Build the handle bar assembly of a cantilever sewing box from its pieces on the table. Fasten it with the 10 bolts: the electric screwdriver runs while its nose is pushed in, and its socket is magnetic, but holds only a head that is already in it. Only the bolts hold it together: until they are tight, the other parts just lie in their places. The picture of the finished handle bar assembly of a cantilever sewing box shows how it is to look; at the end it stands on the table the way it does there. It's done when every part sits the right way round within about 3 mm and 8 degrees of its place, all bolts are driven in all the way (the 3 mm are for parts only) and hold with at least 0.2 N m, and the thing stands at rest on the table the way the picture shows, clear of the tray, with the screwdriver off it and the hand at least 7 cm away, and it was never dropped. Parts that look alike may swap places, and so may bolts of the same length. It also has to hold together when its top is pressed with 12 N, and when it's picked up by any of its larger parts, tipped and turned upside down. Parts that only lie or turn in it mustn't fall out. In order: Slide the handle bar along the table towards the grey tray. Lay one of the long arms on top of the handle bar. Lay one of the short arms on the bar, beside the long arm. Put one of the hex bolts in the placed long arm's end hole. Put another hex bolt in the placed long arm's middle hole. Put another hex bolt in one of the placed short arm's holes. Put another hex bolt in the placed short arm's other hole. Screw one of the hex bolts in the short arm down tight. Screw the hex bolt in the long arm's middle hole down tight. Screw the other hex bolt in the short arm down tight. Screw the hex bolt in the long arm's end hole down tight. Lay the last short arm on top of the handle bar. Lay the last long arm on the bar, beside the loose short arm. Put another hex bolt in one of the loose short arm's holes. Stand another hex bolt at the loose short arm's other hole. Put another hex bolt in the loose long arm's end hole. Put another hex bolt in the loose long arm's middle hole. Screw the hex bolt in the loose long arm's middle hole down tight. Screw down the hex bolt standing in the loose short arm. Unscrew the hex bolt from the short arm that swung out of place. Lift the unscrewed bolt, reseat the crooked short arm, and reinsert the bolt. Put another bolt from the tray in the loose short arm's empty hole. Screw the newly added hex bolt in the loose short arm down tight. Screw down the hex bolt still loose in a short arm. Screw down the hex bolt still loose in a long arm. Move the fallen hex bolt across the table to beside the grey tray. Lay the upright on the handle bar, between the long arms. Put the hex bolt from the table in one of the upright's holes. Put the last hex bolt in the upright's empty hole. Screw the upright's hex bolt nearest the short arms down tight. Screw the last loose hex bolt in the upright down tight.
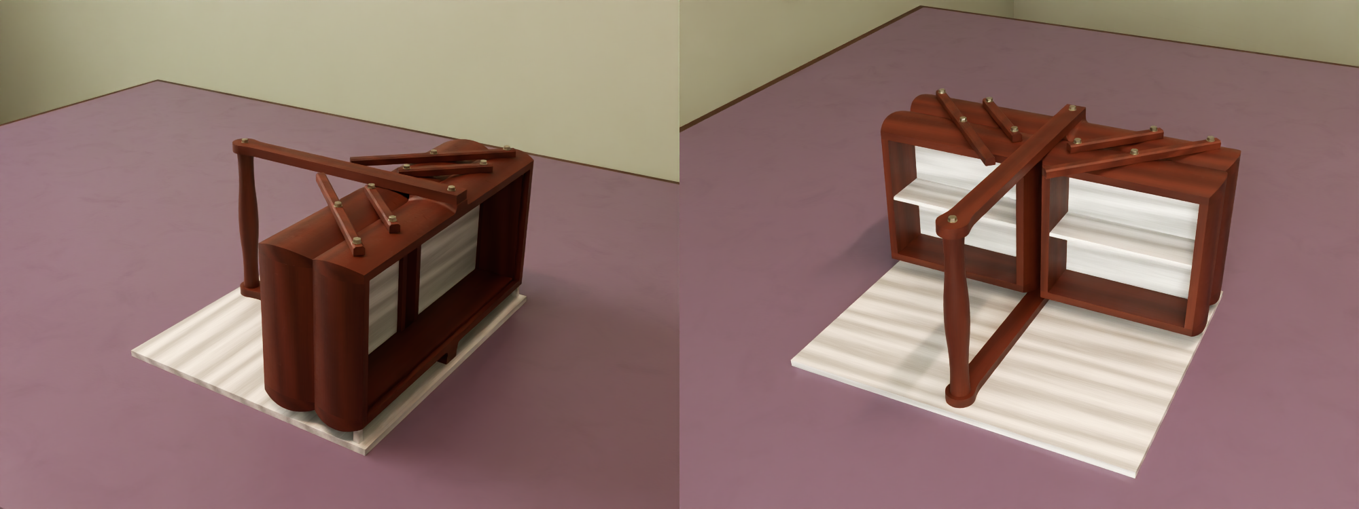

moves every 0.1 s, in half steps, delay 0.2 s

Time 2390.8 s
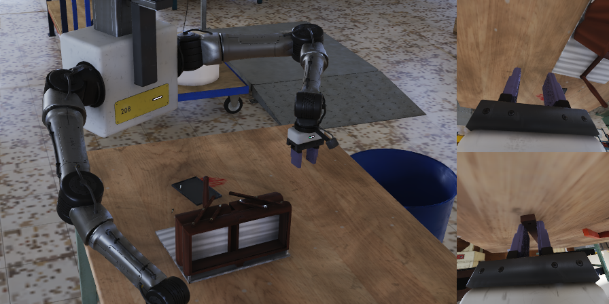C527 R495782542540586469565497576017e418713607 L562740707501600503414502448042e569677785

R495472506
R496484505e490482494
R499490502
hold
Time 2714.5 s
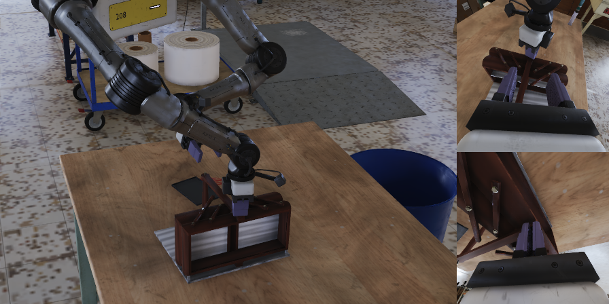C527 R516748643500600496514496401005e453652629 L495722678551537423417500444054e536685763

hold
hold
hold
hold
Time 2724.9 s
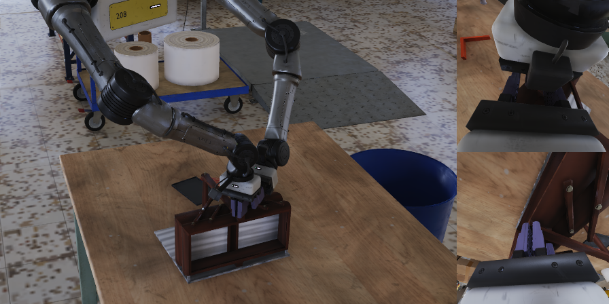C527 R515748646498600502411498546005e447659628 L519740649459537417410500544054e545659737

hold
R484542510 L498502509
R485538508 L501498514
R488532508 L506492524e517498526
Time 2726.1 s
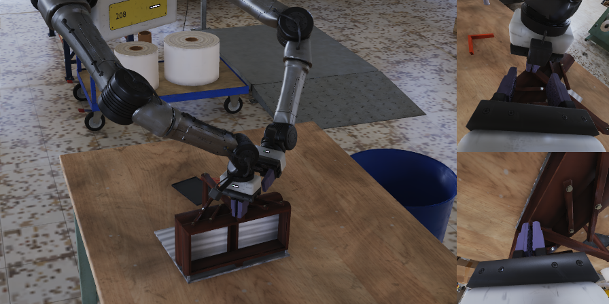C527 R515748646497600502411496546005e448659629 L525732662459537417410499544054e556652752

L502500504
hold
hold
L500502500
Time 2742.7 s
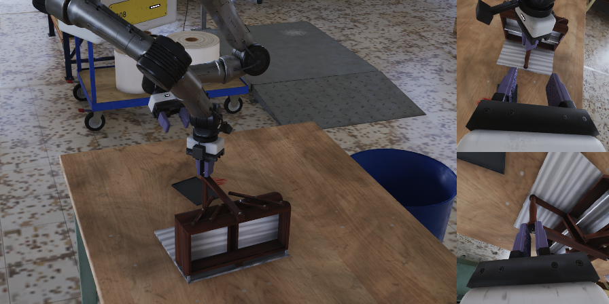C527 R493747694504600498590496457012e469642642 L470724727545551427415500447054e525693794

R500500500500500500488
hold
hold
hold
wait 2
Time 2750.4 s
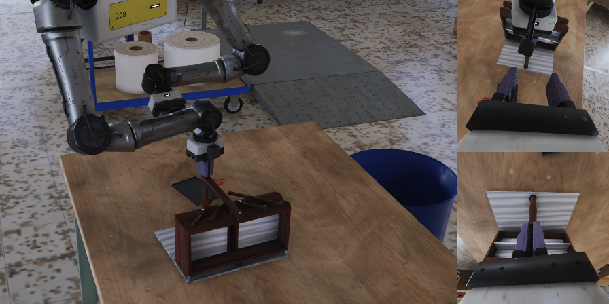C527 R494747695504600501594496533006e417701663 L470724727545552427415500447054e525693794

R503500497498620499500e478524571
R500500497498566499515
R500500497498470499504
R500500497498402499500
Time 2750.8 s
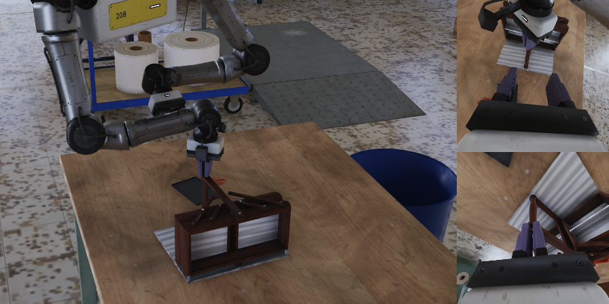C527 R493747694504600499596496473006e413706676 L470724727546552427415500447054e525693794

R501500498500380500500e528472423
R502500501500380500500
R502500501500382500500
R499500502502380501500
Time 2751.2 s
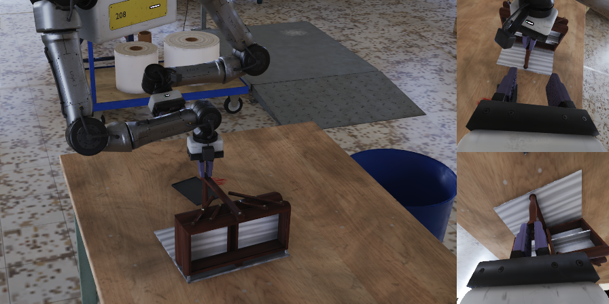C527 R494747695504600501588496546010e417701662 L470724727546551427415500447054e525693794

R500500500502380501500e536460441
R501500498500382500500
R500500500500384500500
R499500502502382501500
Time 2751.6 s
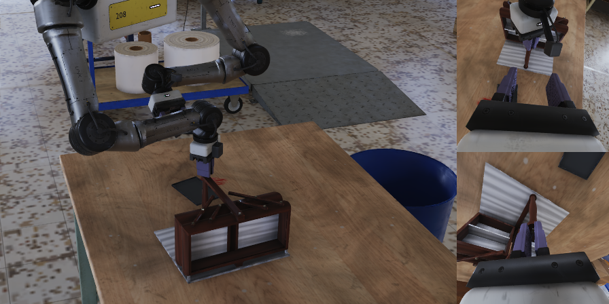C527 R494747696502600504519496598010e425693650 L470724726546551427415500447054e525693794

R500498500502382501500
R501498498500382500500e543454463
R500500500500382500500
R500500500500382500500
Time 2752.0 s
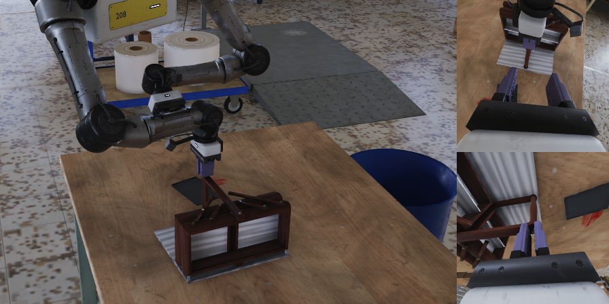C527 R492747697498600503435496576010e433684641 L470724727545551427415500447054e525693794

R499498502500382500500
R500498500500382500500
R500500500500384500500
R502500501500382500500
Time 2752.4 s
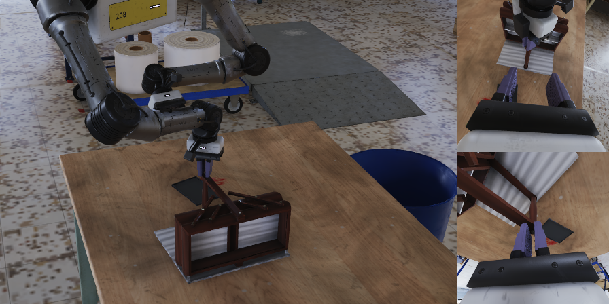C527 R490747696497600501400497498010e441674636 L470724727545551427415500447054e525694794

R502500501500382500500e546448493
R501500498499382502500
R501498498499382502500
R499500502502382501500
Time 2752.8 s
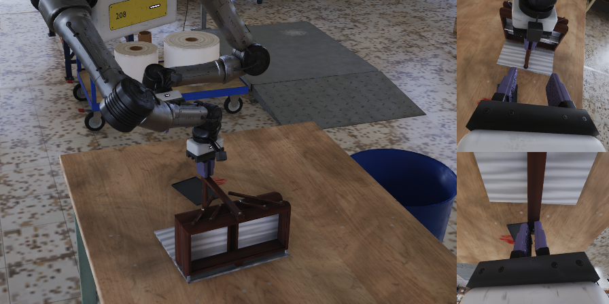C527 R491747694498600497438496421010e451664635 L470724726546551427415500447054e525693794

R499500502502382501500
R500500500500382500500
R500500500500382500500
R500500500500382500490
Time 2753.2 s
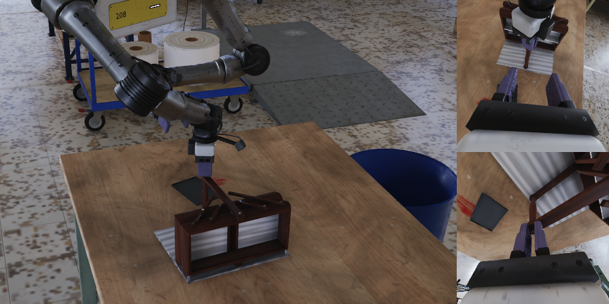C527 R492748693501600496523496403010e459654636 L470724726546551427415500447054e525693794

R500500500500382500500
R500498500500410500500
R500498500500458500500
R500500500
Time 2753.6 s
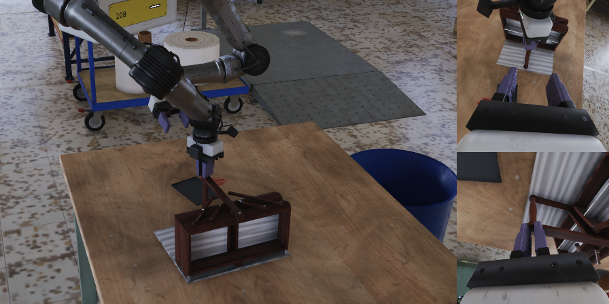C527 R493748694504600498588496452007e467645640 L470724727546551427415500447054e525693794

hold
R500500500500500500500
hold
hold
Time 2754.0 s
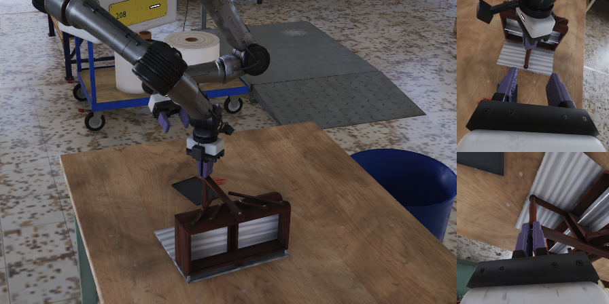C527 R493748694504600498588496453006e467645640 L470724727545551427415500447054e525693794

hold
hold
hold
hold
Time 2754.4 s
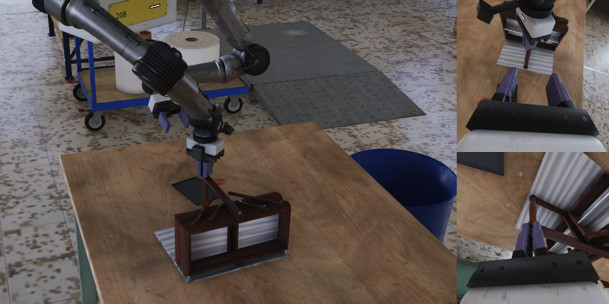C527 R493748694504600498588496453006e467645640 L470724727545551427415500447054e525693794

R500500500500510500500
R500500500500554500500
R500500500500596500500
R501500498500614500500
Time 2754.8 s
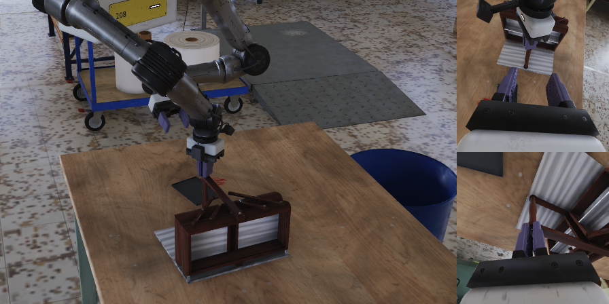C527 R493748693503600497579496439006e466647639 L470724727546551427415500447054e525693794

R501500498500616500500
R501500498500618500500
R501500498500616500500e464540490
R501498498500616500500
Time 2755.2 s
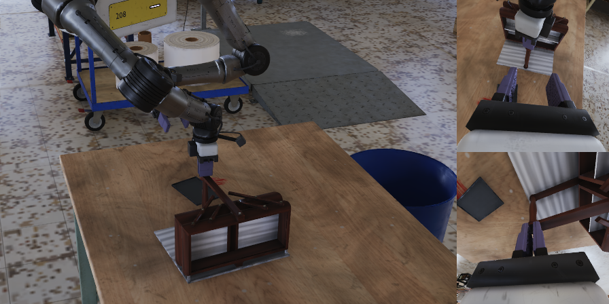C527 R491748694499600497494496400006e457656635 L470724727545552427415500447054e525693794

R501498498500618500500
R500500500500618500500
R500500500500616500500
R501500498500616500500
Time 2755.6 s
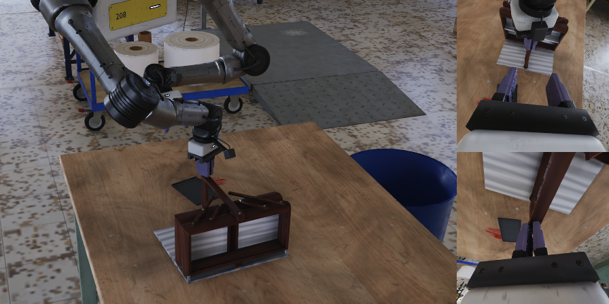C527 R490748695497600498419497441006e448666635 L470724727545552427415500447054e525694794

R501498498500616500500
R501498498500618500500e463540512
R501500498500618500500
R500500500500616500500
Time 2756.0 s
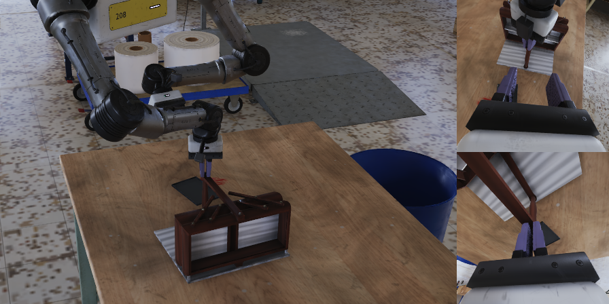C527 R491747697496600502403496525006e440676637 L470724727545552427415500447054e525694794

R500500500500616500500
R501500498501618498500
R500500497500618500500
R500498497498616499500e465536533
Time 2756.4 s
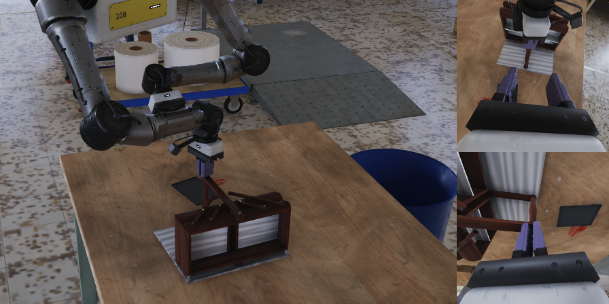C527 R492748697499600504458496591006e431686643 L470724727545552427415500447054e525694794

R500498497498616499500
R500498497500618500500
R500500500500618500500
R500500500498616499500e469534550
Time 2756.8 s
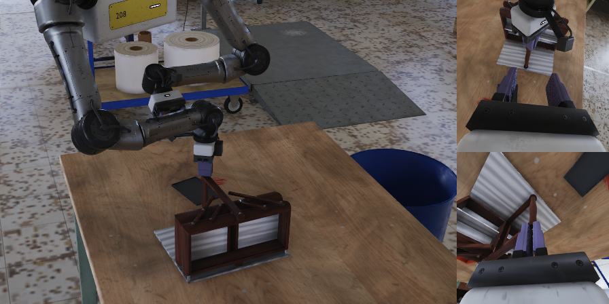C527 R494747696501600504533496594006e423694652 L470724727546552427415500447054e525693794

R500498500498616499500
R501498498498616499500
R501498498498616499500e473530564
R501498498498616499500
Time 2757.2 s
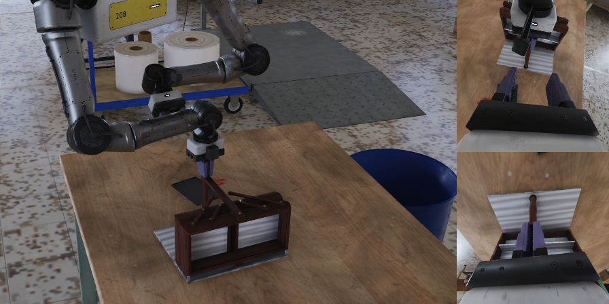C527 R494748695504600501594496535006e417701664 L470724727545552427415500447054e525693794

R501498498500594500514
R501500498500510500504e497500503
R501498498498426499500
R500498497498388499500
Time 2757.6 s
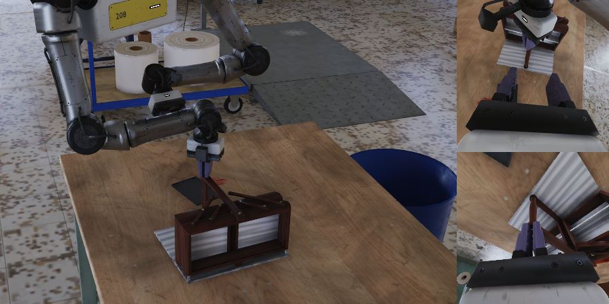C527 R494748694504600499599496490011e414705674 L470724727545552427415500447054e525693794

R499500502500382500500e527470427
R499500502502384501500
R501500498502384501500
R500500500502384501500
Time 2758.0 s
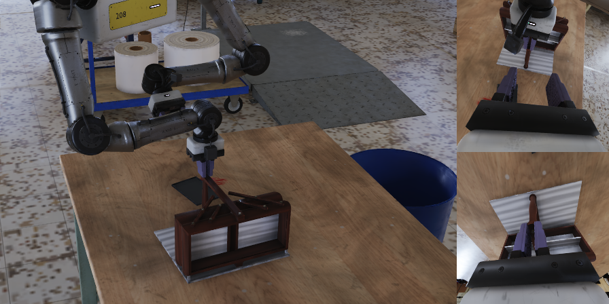C527 R494747695504600501579496562010e419699659 L470724727545551427415500447054e525693794

R499500502500384500500e535460445
R500500500500384500500
R501500498502384501500
R500500500502384501500
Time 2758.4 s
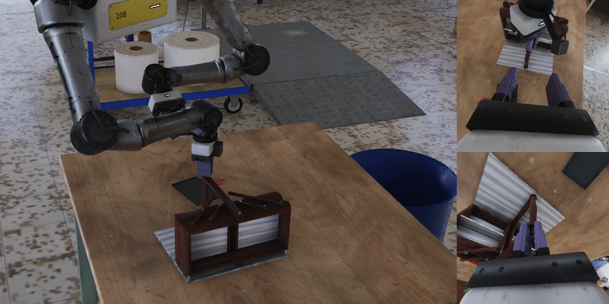C527 R493747697501600503503497600010e426691648 L470724726546551427415500447054e525693794

R500500500500384500500
R500500500500384500500
R500498500502384501500e542454470
R500498500502386501500
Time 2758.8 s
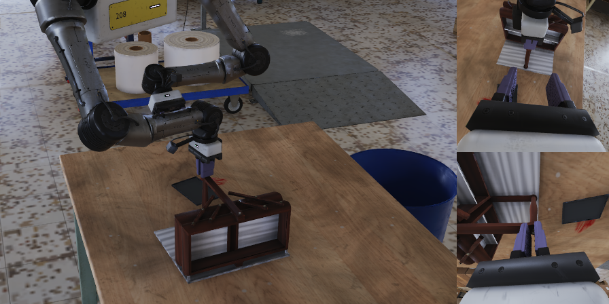C527 R492748697498600503425497566010e434682640 L470724726546551427415500447054e525693794

R501500498500386500500
R500500500500384500500
R500500500500382500500
R500498500500384500500
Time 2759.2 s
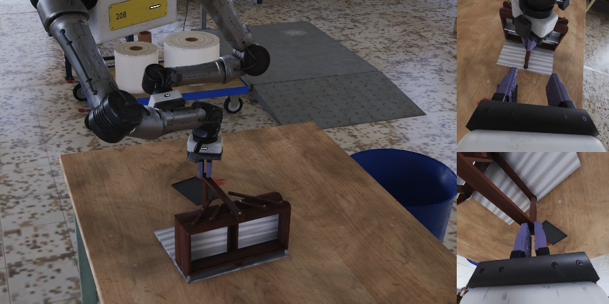C527 R490748695496600500403496474010e443672636 L470724727545551427415500447054e525694794

R500498500500384500500e544450496
R502500501502384501500
R502500501500384500500
R500500500500384500500
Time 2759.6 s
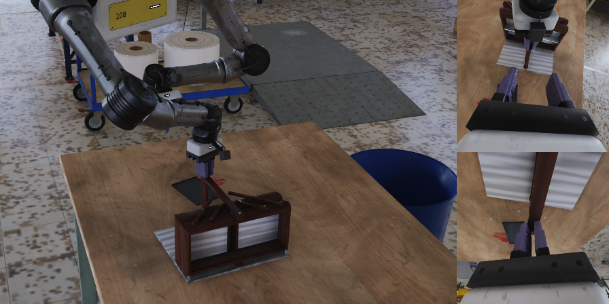C527 R491748694498600497458496409010e452662635 L470724726546551427415500447054e525693794

R500500500500384500500
R500500500500384500500
R500498500500384500490
R500498500500384500500
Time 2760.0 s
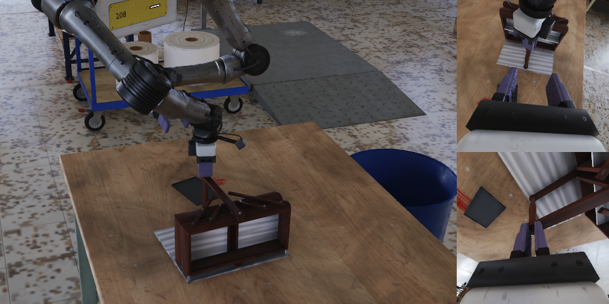C527 R492748693502600496542496410010e460653636 L470724727546551427415500447054e525693794

R500500500500396500500
R500500500499438502500
R500500500499478502500
hold
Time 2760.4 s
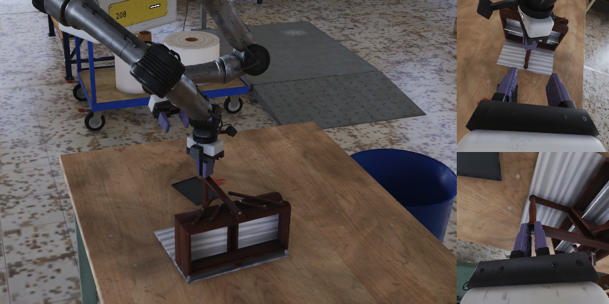C527 R493748693503600497586496450006e467645640 L470724727546551427415500447054e525693794

hold
hold
hold
hold
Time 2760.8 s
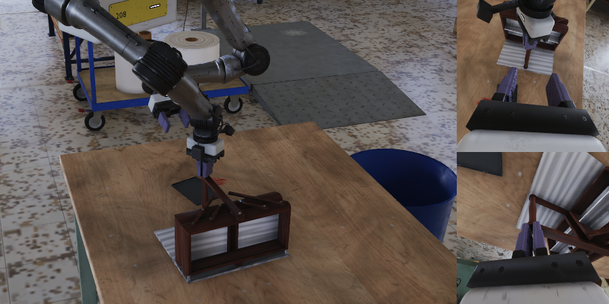C527 R493748693503600497587496450006e467645640 L470724726545551427415500447054e525693794

hold
hold
hold
hold
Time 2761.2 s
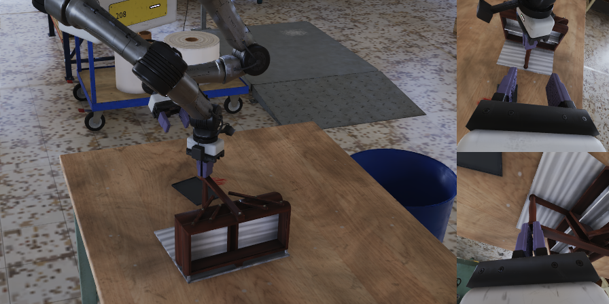C527 R493748693503600497587496450006e467645640 L470724726545551427415500447054e525693794

R500498500
R500496500
R500494500
hold
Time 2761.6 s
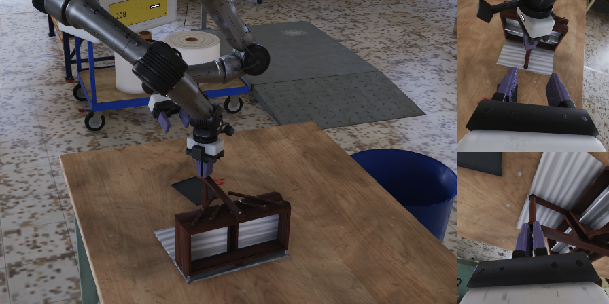C527 R493748693503600497587496450006e467645640 L470724727546551427415500447054e525693794

hold
hold
hold
R499496502
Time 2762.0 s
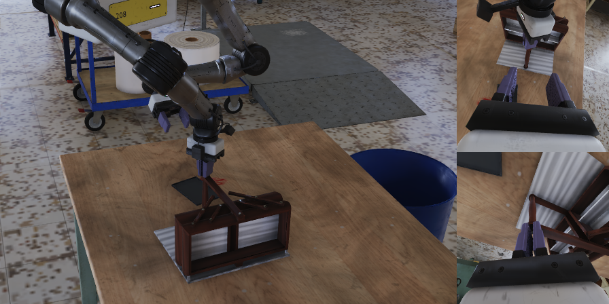C527 R493747693503600497587496450006e467645640 L470724726545551427415500447054e525693794

hold
hold
hold
hold
